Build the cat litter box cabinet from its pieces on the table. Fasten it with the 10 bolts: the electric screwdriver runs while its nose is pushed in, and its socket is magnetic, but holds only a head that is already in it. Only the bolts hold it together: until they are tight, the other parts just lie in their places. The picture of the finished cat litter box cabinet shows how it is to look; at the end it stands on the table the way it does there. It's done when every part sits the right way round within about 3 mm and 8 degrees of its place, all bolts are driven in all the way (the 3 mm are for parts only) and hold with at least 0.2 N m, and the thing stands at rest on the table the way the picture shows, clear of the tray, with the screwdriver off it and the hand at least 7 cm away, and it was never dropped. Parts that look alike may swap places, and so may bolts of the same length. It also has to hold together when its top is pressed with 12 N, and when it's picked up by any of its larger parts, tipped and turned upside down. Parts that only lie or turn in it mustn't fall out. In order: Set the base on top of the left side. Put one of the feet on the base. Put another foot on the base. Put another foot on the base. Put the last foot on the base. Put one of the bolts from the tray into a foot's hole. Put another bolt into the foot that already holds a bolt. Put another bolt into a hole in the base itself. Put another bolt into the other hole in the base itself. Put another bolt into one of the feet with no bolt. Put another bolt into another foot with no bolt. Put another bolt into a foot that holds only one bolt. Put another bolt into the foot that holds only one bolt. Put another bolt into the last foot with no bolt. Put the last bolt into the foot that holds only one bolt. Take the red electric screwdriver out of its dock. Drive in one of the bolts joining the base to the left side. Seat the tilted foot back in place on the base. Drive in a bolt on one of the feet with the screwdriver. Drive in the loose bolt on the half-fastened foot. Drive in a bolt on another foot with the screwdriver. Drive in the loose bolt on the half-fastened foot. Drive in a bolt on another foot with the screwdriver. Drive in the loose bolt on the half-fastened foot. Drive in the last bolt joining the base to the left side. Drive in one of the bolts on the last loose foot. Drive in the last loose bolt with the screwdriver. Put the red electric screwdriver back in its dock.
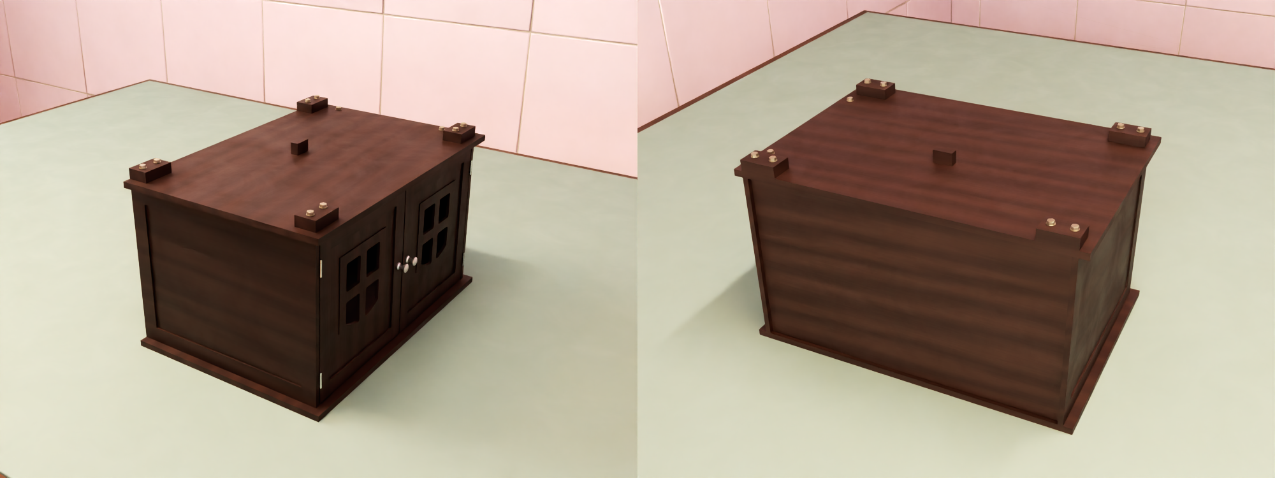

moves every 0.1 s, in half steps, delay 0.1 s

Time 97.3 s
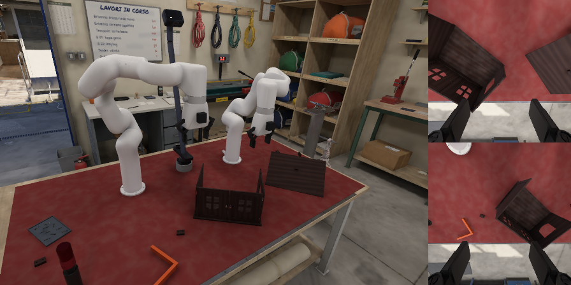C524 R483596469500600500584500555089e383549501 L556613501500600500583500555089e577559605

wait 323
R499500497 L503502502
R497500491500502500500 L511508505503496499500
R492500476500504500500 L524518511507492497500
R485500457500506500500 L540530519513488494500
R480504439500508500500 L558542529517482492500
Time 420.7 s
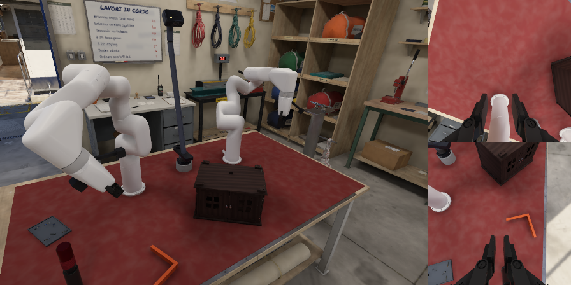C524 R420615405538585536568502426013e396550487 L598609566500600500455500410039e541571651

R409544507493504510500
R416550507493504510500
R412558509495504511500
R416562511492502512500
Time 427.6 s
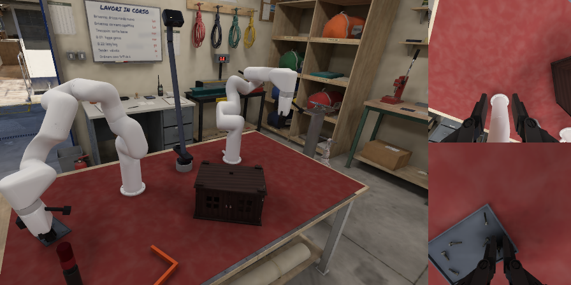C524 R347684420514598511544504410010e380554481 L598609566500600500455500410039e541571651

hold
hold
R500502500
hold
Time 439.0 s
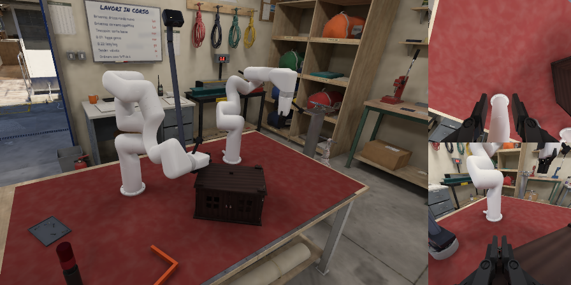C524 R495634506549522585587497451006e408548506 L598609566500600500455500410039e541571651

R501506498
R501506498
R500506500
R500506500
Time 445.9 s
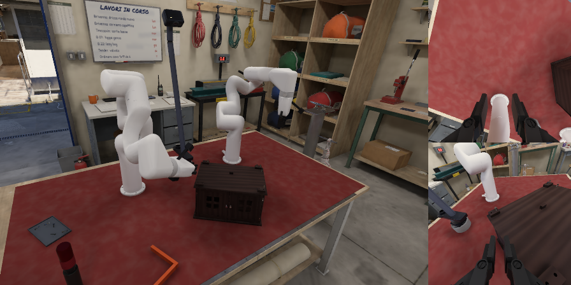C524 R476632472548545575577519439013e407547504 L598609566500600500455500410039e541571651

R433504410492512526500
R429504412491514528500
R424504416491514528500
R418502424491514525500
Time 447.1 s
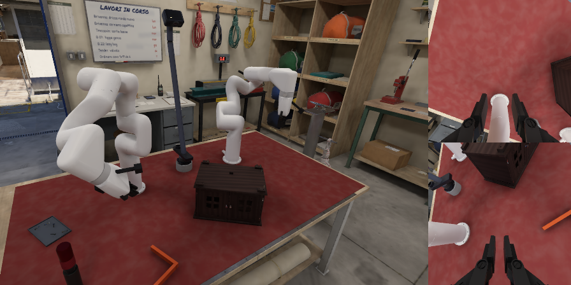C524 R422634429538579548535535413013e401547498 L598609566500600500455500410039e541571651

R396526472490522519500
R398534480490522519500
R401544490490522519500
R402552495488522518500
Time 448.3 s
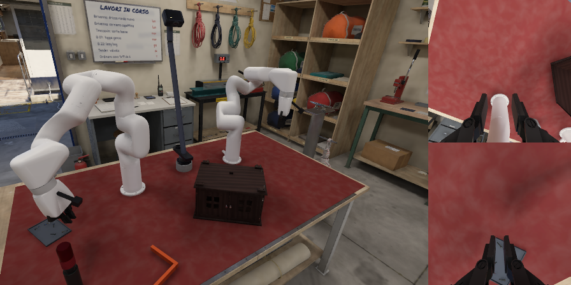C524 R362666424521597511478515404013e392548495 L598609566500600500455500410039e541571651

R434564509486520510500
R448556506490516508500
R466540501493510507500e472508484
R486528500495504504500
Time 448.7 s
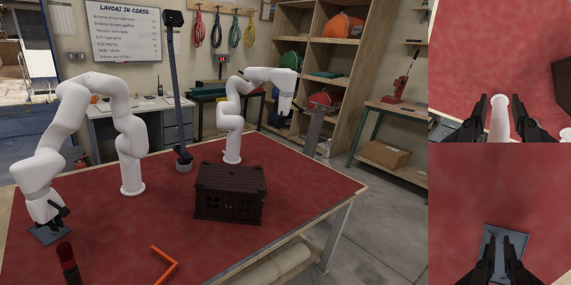C524 R350678425516599501465506406013e386550489 L598609566500600500455500410039e541571651

R497516498
hold
hold
hold
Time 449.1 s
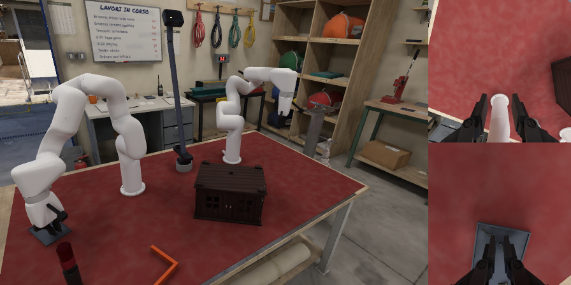C524 R348681425514599499464504407013e385550489 L598609566500600500455500410039e541571651

hold
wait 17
R500500500500502500497
R501502498500506500500
R502504497500510500500
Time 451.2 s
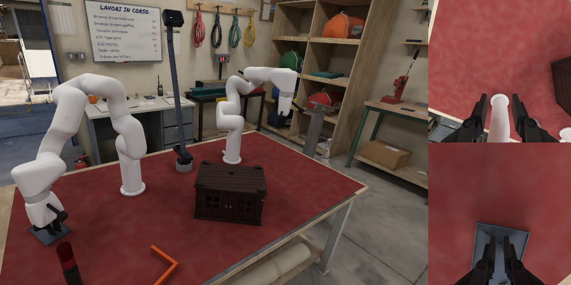C524 R348681425514599499463504407012e385550489 L598609566500600500455500410039e541571651

R502506497500512500500
R502508497500512500500
R501512498
R501512498
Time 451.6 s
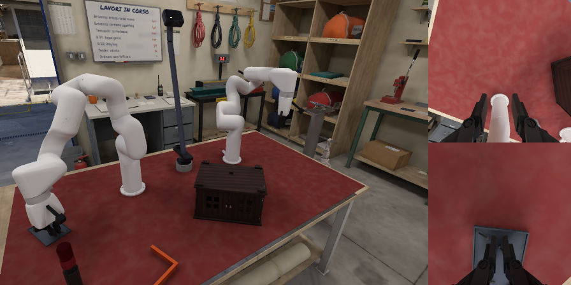C524 R349683424514599498456504410010e384551488 L598609566500600500455500410039e541571651

R500510500
R499506497
hold
R500502500
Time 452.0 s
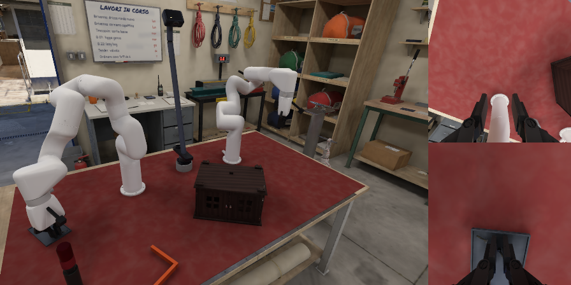C524 R349684424514599498456504410010e383551487 L598609566500600500455500410039e541571651

hold
hold
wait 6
R500502500500500500490
hold
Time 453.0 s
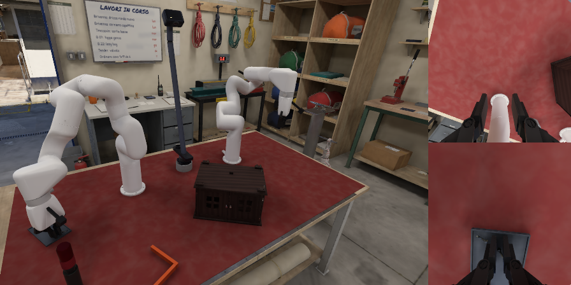C524 R349684424514599498456504410010e383551487 L598609566500600500455500410039e541571651

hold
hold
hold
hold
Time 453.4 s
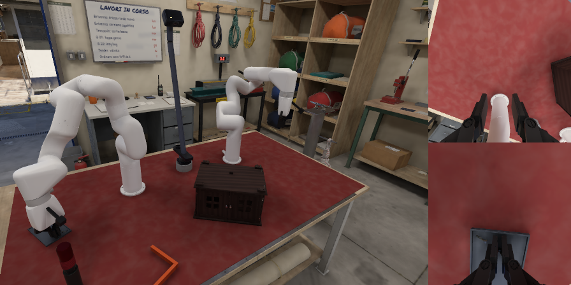C524 R349684424514599497456504410006e383551487 L598609566500600500455500410039e541571651

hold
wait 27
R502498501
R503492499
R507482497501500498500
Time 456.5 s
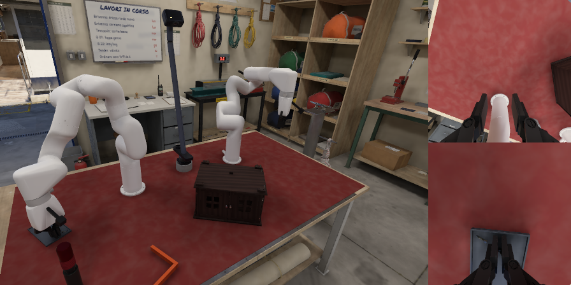C524 R349684424514599498456504410006e384551487 L598609566500600500455500410039e541571651

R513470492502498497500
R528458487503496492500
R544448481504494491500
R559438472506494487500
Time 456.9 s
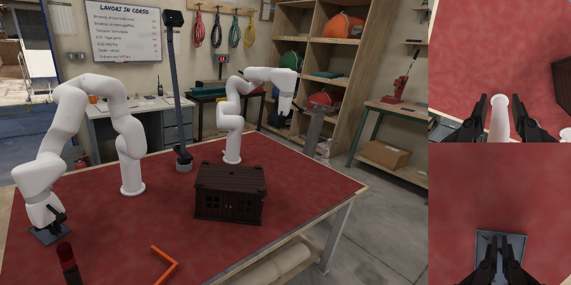C524 R353677422517598499458507410007e388549491 L598609566500600500455500410039e541571651

R569434469508492484500
R574430465509492482500
R578432465509492482500
R576434464508490481500
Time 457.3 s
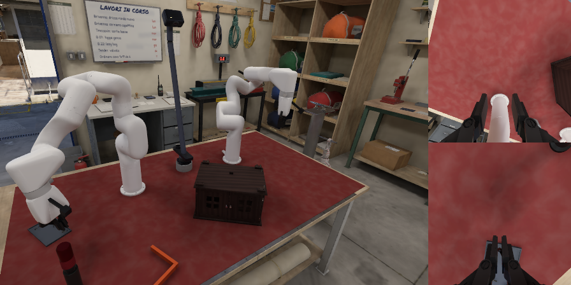C524 R367663416527596505463515408006e393548493 L598609566500600500455500410039e541571651

R574436465508492481500
R574440468508492481500
R576440469508492481500
R576440471508492481500
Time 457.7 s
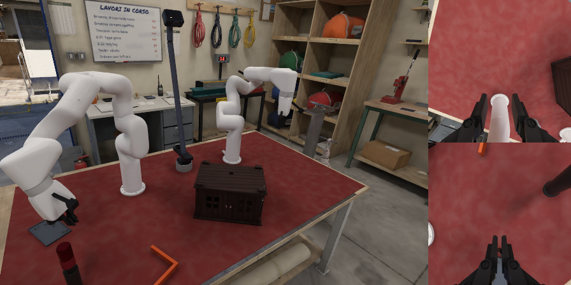C524 R381652409537592511470523407006e393548493 L598609566500600500455500410039e541571651

R583442473508492481500
R590446473508492481500
R591454474506492480500
R595462476506492480500
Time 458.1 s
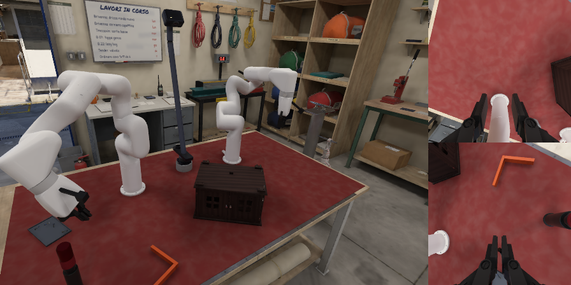C524 R398640404547587517479530407006e393549490 L598609566500600500455500410039e541571651

R598468479506492480500
R604476485506492480500
R605484490506494480500
R607490494505494482500
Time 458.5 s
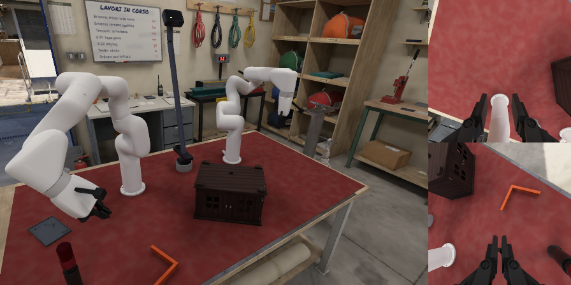C524 R420633399558578525490537408006e393551484 L598609566500600500455500410039e541571651

R609494498505494482500
R604496502503494481500
R600498504503494481500e497508479
R604500509503494481500
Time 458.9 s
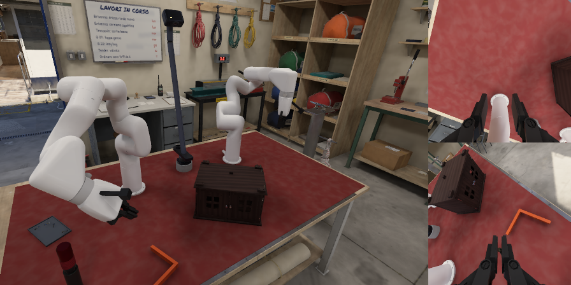C524 R442631399566568530499541409006e394552479 L598609566500600500455500410039e541571651

R608500511503494481500
R607500516504494479500
R603500518503496481500
R603498522503496481500
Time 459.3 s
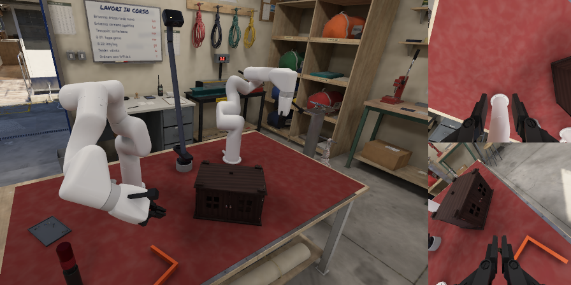C524 R465631402573558536510543410006e395554474 L598609566500600500455500410039e541571651

R604498531503496481500
R601502536503496481500
R599500539503496481500
R595498541503496481500
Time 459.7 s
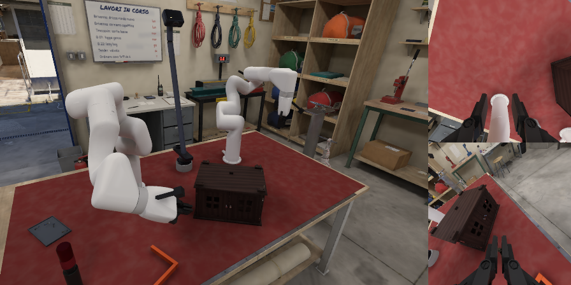C524 R486631408579546540519544412006e397556470 L598609566500600500455500410039e541571651

R593498545503496481500
R590498545503498481500
R588498549503498481500e510514478
R585496549503498481500
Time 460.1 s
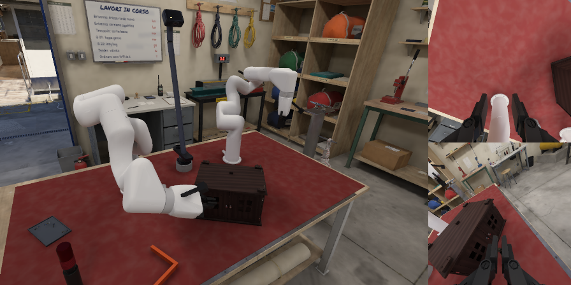C524 R505630417583534544528543414006e400559466 L598609566500600500455500410039e541571651

R584496551503498481500
R586498555503498481500
R588500559503498481500
R590500560503498481500
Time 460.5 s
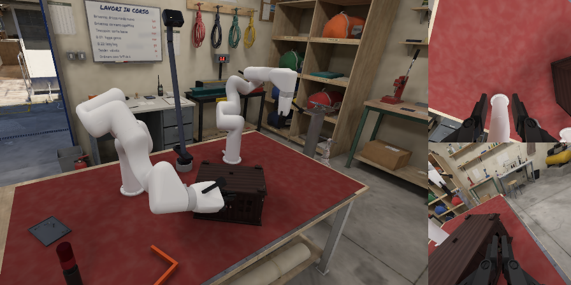C524 R523630428586521547536541416006e404563460 L598609566500600500455500410039e541571651

R588498559502498479500
R589498561502498479500
R587500557503500481500
R578504549502500482500
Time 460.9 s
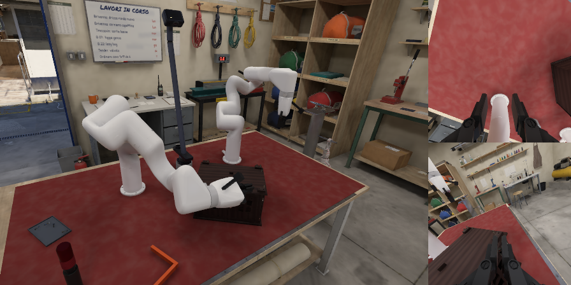C524 R542630440587507549543537418006e411570453 L598609566501600500455500410039e541571651

R564510540502500487500
R546514528501500491500
R529516522502500494500
R510514507501502496500
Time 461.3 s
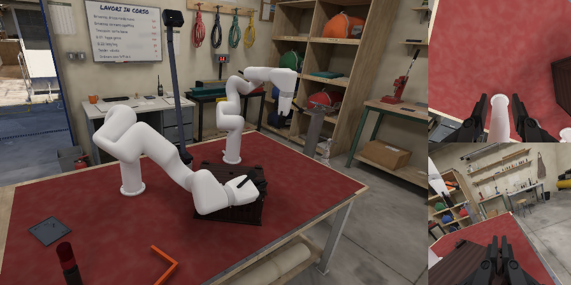C524 R554632449587499550547534419006e418577449 L598609566501600500455500410039e541571651

R501510503
hold
hold
R500500500
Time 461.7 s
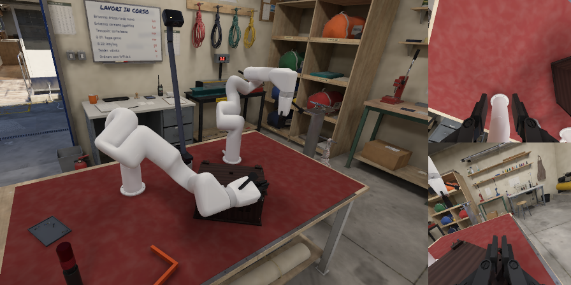C524 R555633449587498549547533418006e418578449 L598609566500600500455500410039e541571651

hold
R500500500
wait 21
R499500502
R497500508
R496500509
R497500508
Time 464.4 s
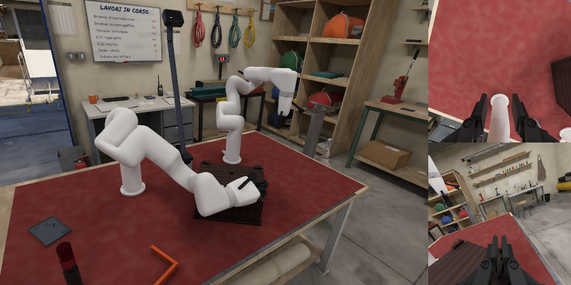C524 R554634450587498549547533418006e418578449 L598609566500600500455500410039e541571651

R499504502
hold
R500506500
R499506497
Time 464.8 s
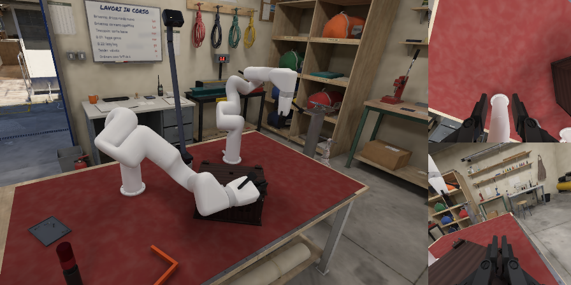C524 R554634451587498549547533418006e418578449 L598609566500600500455500410039e541571651

R498508499
R500506500
hold
hold
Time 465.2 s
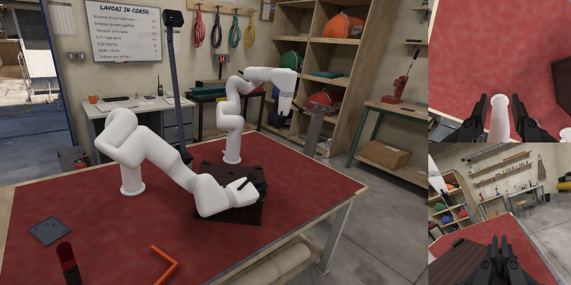C524 R554636451587498549547534418006e418579448 L598609566500600500455500410039e541571651

hold
hold
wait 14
R502502501
hold
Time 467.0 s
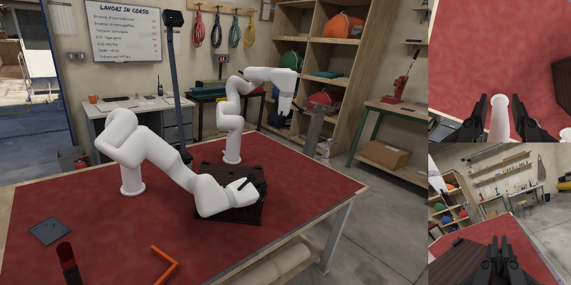C524 R554635451587498549547533418006e418579448 L598609566500600500455500410039e541571651

R500504500
R498504499
R498506499500500500514
R500502500500500500507
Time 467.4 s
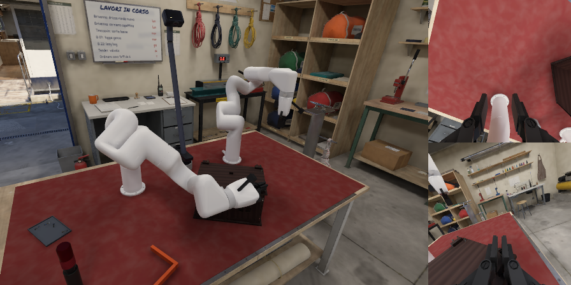C524 R554636451587498549547533418006e418579448 L598609566500600500455500410039e541571651

hold
hold
hold
R498496499
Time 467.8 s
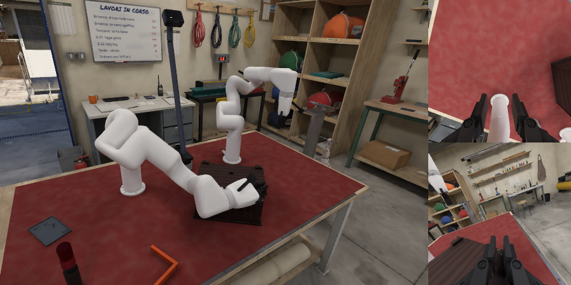C524 R554636451587498549547533418013e418579448 L598609566500600500455500410039e541571651

R494492498501500503500
R489488495502500504500
R476486486508500510500
R459490475517498518500
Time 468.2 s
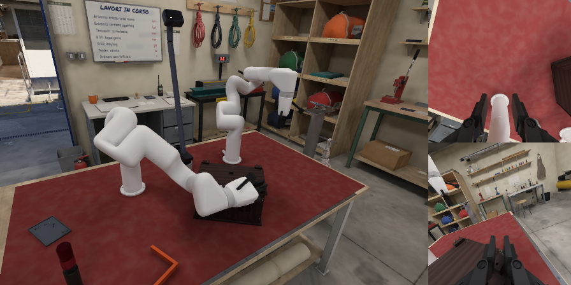C524 R551634450587499549546537419013e416576449 L598609566500600500455500410039e541571651

R441490459524498528500
R426500449532498538500
R417498440536500543500
R409502442538502547500
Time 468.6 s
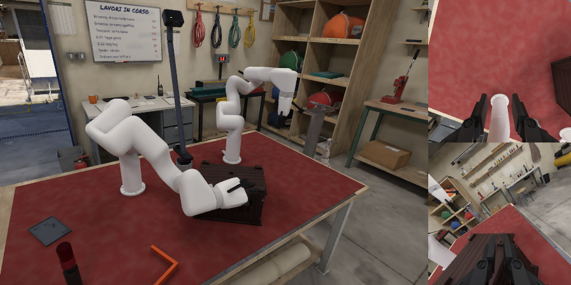C524 R537633440586510550533563430013e409568455 L598609566500600500455500410039e541571651

R406500443538504547500
R408500444538504547500
R411500443537506546500
R409502442534508546500
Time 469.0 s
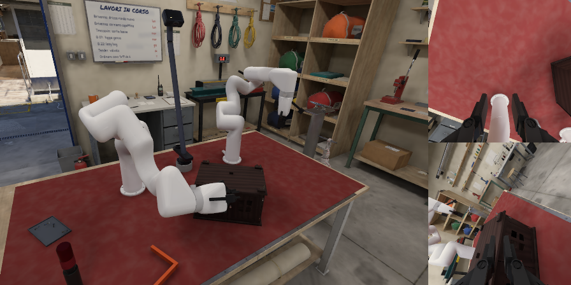C524 R518633428582525551505587450013e404562461 L598609566500600500455500410039e541571651

R410504448535510545500
R407504448536512548500
R403504448535516549500
R402502449533518548500
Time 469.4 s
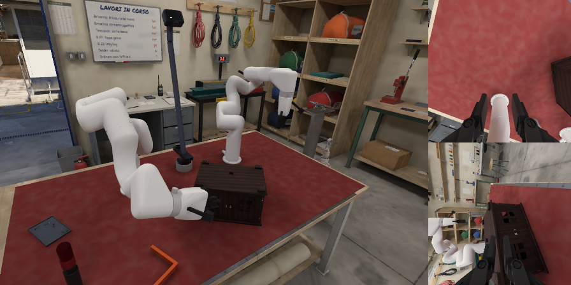C524 R501634419577537551475592471013e402560464 L598609566500600500455500410039e541571651

R397504453533518548500
R393502455533520548500
R392500460531522547500
R393498465530526549500
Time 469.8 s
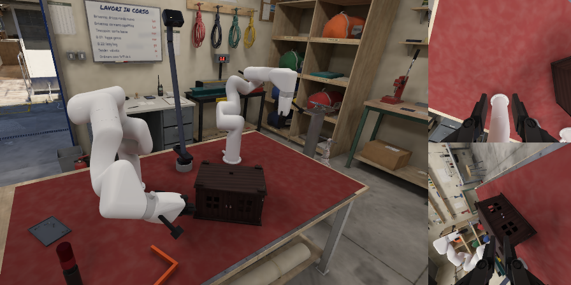C524 R477634409569551551439580502013e399558467 L598609566500600500455500410039e541571651

R391500469530528549500
R393500473527528547500
R389504479526530548500
R390502485524532547500
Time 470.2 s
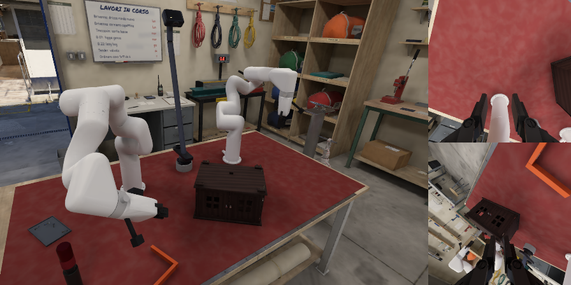C524 R454635403560564548420552532013e397556470 L598609566500600500455500410039e541571651

R391500490522532546500
R385502493522534546500
R388500498521536545500
R388500503518538545500
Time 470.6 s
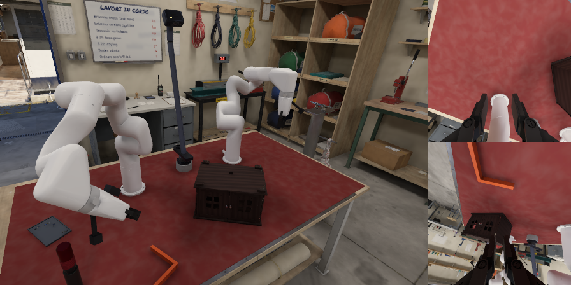C524 R431635402550574545421518558013e395554474 L598609566500600500455500410039e541571651

R391500509516538544500
R392502515516540544500
R391506516513542545500
R393512520512544544500
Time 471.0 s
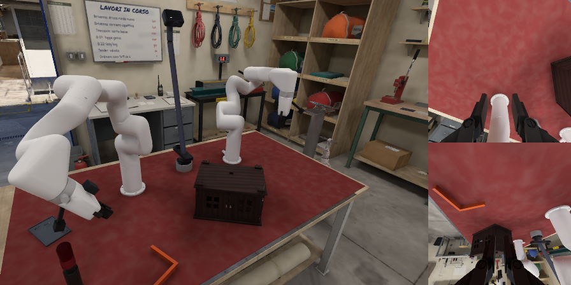C524 R409635404538583541440489579013e394552479 L598609566500600500455500410039e541571651

R396520527510544543500
R399524534507544540500
R402532539505546539500
R406538541503548538500
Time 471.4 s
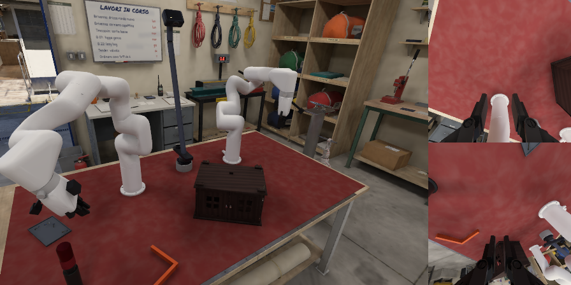C524 R387640411526590535475471592013e394550487 L598609566500600500455500410039e541571651

R415546542503548538500
R419550540500546536500
R422554542498546535500
R422556545496548536500
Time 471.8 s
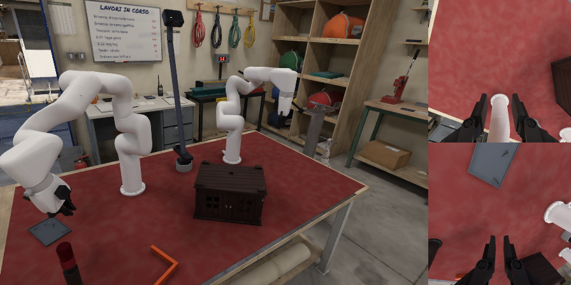C524 R370650420514594530516468593013e394548493 L598609566500600500455500410039e541571651

R423560547494550534500
R424562550492550533500
R426564550490550534500
R424564550488552533500
